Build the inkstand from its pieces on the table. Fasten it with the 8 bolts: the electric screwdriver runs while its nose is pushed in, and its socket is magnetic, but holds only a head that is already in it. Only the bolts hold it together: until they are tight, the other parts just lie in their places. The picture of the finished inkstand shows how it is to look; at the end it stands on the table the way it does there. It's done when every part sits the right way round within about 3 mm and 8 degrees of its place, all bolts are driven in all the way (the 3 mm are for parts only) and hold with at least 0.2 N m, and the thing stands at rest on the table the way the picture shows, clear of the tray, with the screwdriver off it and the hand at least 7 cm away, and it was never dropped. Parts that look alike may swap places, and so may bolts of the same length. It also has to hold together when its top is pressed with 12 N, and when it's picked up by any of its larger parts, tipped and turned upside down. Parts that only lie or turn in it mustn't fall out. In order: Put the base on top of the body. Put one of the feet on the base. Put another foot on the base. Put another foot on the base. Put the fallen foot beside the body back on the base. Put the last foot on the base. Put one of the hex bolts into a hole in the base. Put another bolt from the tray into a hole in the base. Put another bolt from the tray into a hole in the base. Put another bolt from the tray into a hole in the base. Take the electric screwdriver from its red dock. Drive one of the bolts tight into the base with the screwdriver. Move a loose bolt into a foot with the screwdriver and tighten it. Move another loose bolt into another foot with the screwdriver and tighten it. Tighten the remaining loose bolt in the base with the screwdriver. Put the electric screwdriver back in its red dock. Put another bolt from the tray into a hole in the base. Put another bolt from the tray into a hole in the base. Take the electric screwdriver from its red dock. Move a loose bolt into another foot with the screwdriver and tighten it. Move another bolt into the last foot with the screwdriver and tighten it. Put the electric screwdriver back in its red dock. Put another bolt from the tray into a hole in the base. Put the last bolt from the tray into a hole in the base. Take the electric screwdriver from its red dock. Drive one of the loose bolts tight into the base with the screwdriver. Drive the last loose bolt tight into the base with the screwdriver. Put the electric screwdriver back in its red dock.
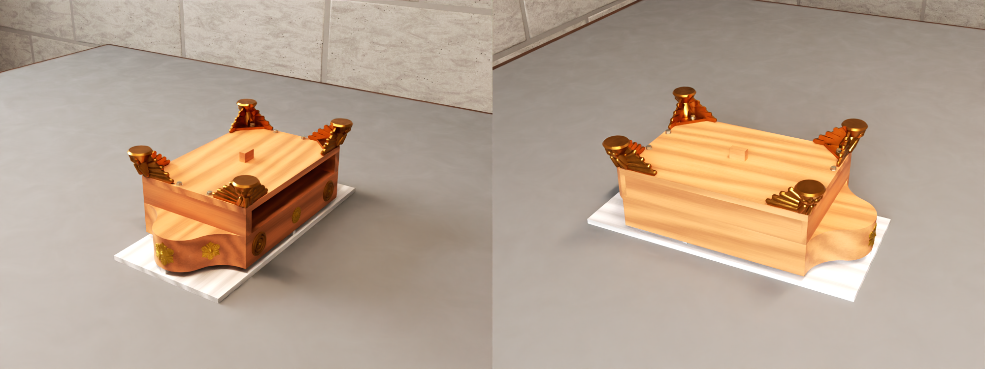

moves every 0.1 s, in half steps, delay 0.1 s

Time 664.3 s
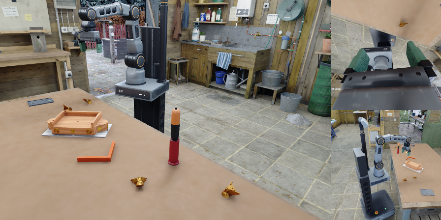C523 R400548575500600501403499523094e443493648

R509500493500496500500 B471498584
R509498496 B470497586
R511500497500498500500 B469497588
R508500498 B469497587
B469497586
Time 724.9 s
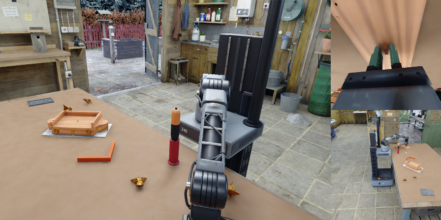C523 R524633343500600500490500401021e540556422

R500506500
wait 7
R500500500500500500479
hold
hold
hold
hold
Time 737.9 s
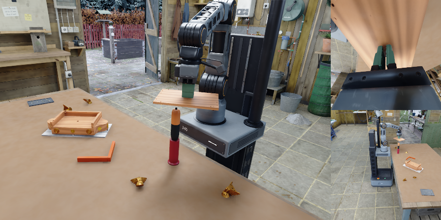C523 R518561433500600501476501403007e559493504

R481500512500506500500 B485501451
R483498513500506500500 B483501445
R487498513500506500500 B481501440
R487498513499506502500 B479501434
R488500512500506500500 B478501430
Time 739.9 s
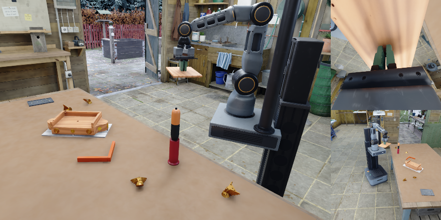C523 R524561535501600501401501485007e604493523

R497498489500496500500 B478502430
R494500487500496500500 B479502435
R495500485500496500500 B481502440
R495498485500496500500 B483502446
R493500484500494500500 B484502451
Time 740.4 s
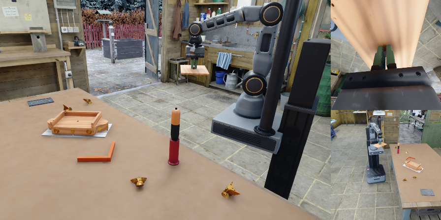C523 R541561549501600500400501508007e617493519

R491500483500494500500 B486501458
R492500481500494500500 B489501464
R490498482500494500500 B491501471
R490498482500494500500 B493501476
R490498482500494500500 B495501484
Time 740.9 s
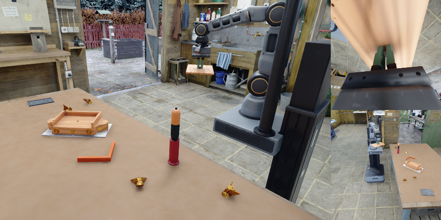C523 R548561551501600501401501515007e623493516

R490500482500494500500 B497501491
R490500482500494500500 B502501496
R493500484499494502500 B512501498
R493500491 B524501498
B536501495
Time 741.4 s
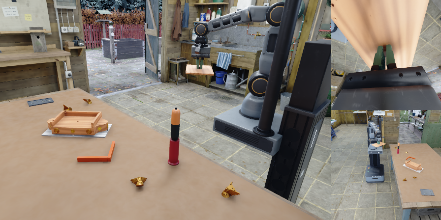C523 R543561550500600500401500510007e620493519

R498498503 B547500492
R500500507 B556500492
R501500505501502498500 B562499493
B566499494
R500498500500500500500 B568499494
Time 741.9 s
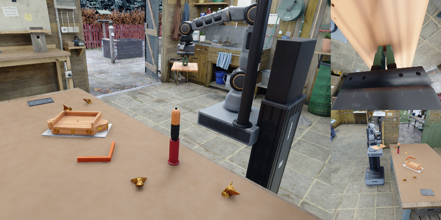C523 R523561572501600501401501512007e600493540

R500500500 B567499496
B562499496
R500498496500498500500 B556499497
B548499498
B537499499
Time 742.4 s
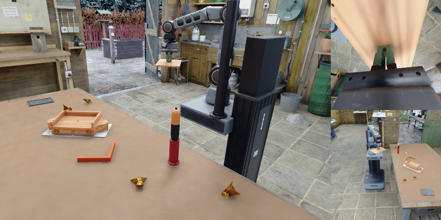C523 R502561594501600500401501511007e579493562

R502498497 B525499500
R503498495 B512499501
R500500496
hold
R499498497500498500500
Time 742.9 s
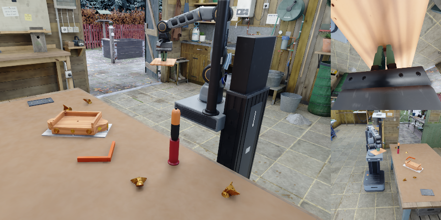C523 R498561598501600501401501511007e574493567

hold
R500498500
hold
R501500503
hold
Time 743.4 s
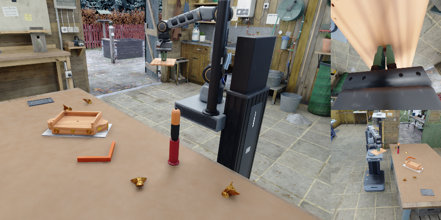C523 R498561598501600500401501510007e574493567

hold
R500500500500502500500
R500498500500500500500 B500500500
hold
hold
R500500500
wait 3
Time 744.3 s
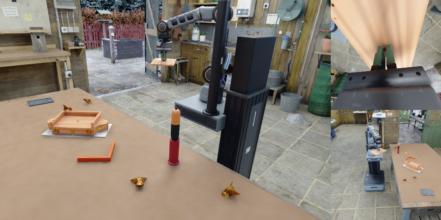C523 R497561598501600500401501510007e574493567

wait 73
B500500501
R499498497 B502500505
R497498493500498500500 B503500512
R494500487500494500500 B505500521
R492500481500492500500 B507500529
R492500479500494500500 B510500535
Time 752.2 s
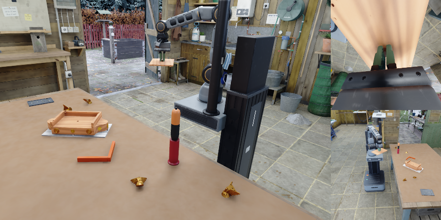C523 R493561593501600501400501502007e572493568

R491500480500494500500 B511500541
R494498480500494500500 B513501547
R495498481500494500500 B514501554
R494500482500494500500 B516501559
R496500484500494500500 B517501564
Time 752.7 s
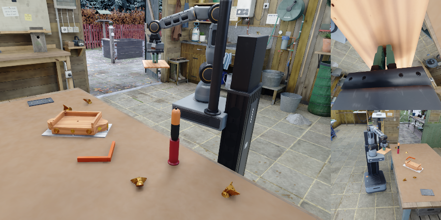C523 R482561576501600501402501479007e565493571

R498498485500494500500 B519501569
R499498486 B520501573
R501500487498496499500 B521502577
R501500487498496499500 B522502581
R501500487500496500500 B522502584
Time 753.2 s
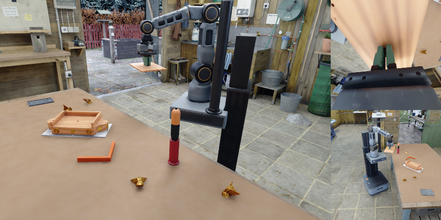C523 R473561552501600501413501450007e553493573

R502500489 B523502585
R502500492500498500500 B524502588
B524502588
R502498497500498500500 B524502589
R502498497 B524502589
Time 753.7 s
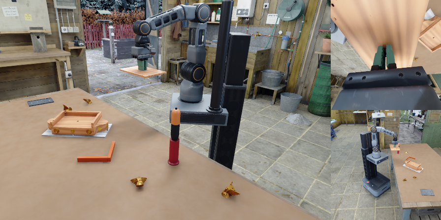C523 R472561525500600501434501425007e540493571

B524502588
B523502587
R499498502 B523502585
R498498503 B522502581
R494500506500502500500 B522502578
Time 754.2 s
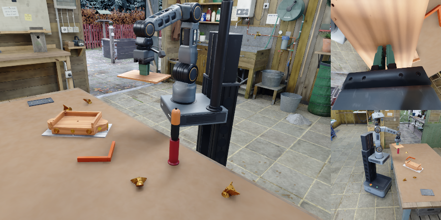C523 R477561500500600501461501408007e528493565

R494500506 B521502575
R494500506500504500500 B519502571
R491498507 B518502567
R490498508500504500500 B517502562
R489498507500504500500 B516502556
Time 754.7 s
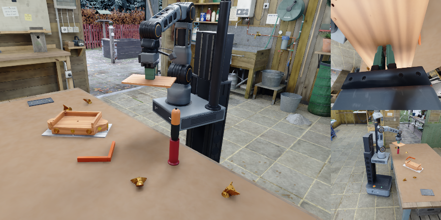C523 R485561483500600501483501401007e520493558

R488500509500506500500 B513501549
R485500510500506500500 B512501543
R483500509500506500500 B510501538
R484498507500506500500 B509501533
R484498507500506500500 B506501526
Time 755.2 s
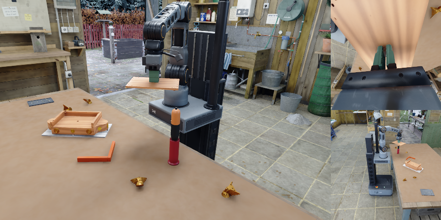C523 R489561475500600501493501400007e517493552

R483498509499506502500 B505501519
R481500508500506500500 B503501511
R480500509500506500500
R480500509500506500500
R486498508
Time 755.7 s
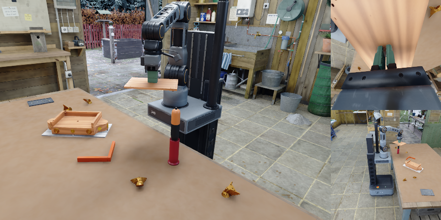C523 R486561475500600501491501400007e516493551

R492498505500502500500
R497498501500502500500
hold
hold
hold
R499500502
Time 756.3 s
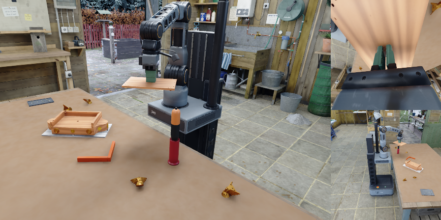C523 R485561475500600501490501401007e516493552

hold
R500498500 B500500500
hold
hold
R500500500
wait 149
R496500502
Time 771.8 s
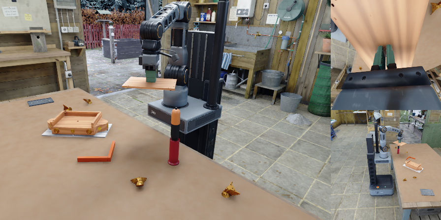C523 R485561475500600501490501401007e516493552

R488504504
R472510509
R455520513500498500500
R435528519
R417534525
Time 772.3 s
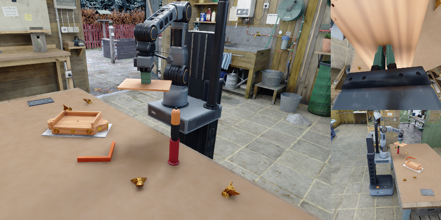C523 R477565478500600501491501400007e516493549

R405538529499498502500
R402542532
R400544533501496503500
R398544534
R398542534502496501500
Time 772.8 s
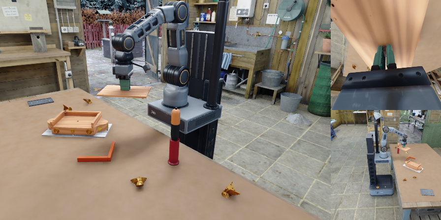C523 R451576486500600501493501400007e507494540

R399542532
R399542532499498502500
R398542534499498502500
R398542534501496503500
R398542534
